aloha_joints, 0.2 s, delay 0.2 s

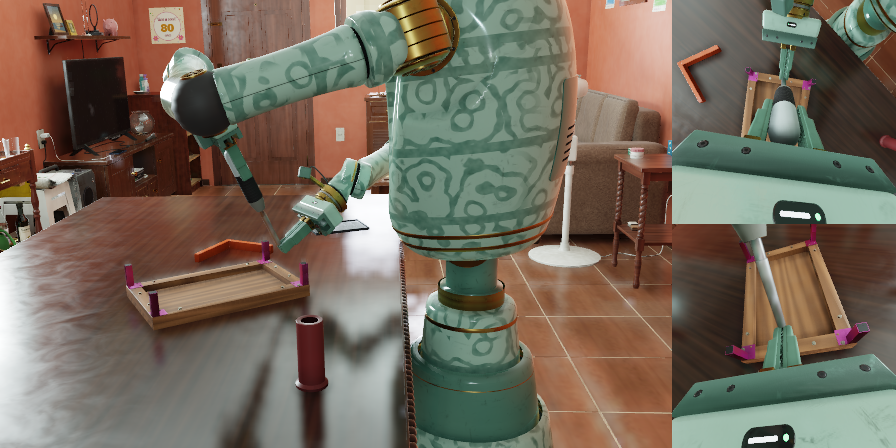R joints 37 32 -84 111 9 -44 -121, 378 31 81, 50 66 -57, 79 -61 -1, 1. L joints 75 36 -72 98 132 -107 -39, 430 100 246, -26 -34 -90, -74 67 -4, 32. Torso joints 370. Base. Camera -227 1250 483, 36 -90 -26, -93 -37 -3
[1.308, 0.620, -1.254, 1.709, 2.298, -1.864, -0.674, 0.29, 0.651, 0.554, -1.465, 1.945, 0.149, -0.767, -2.116, 0.01, 0.370, 0.000, 0.000, 0.000]

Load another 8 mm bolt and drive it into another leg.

[1.309, 0.621, -1.253, 1.709, 2.301, -1.864, -0.674, 0.21, 0.653, 0.554, -1.466, 1.943, 0.150, -0.764, -2.117, 0.13, 0.370, 0.000, 0.000, 0.000]
